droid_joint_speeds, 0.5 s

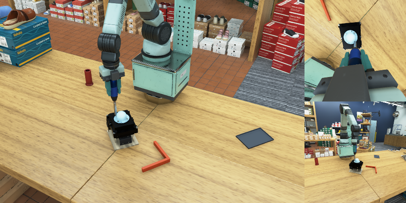R joints 13 24 18 116 -11 42 -43, 420 -15 258, 0 0 -100, 82 -58 0, 33. Camera 1320 670 973, -72 -40 -57, -48 88 0

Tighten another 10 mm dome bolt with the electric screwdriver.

[-0.01, 0.02, -0.01, 0.01, -0.01, -0.03, 0.01, 1.00]
